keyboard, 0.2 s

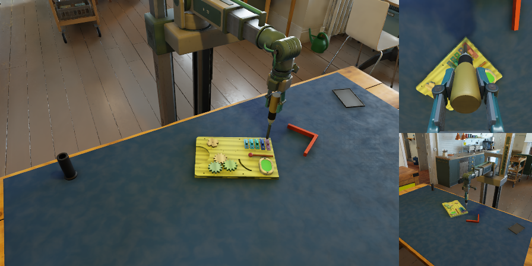R 274 675 887, 0 100 1, 72 1 -69, 34. Base. Camera 872, 0 67 74, 100 0 0

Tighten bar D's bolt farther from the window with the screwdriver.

> f2 e1 x10
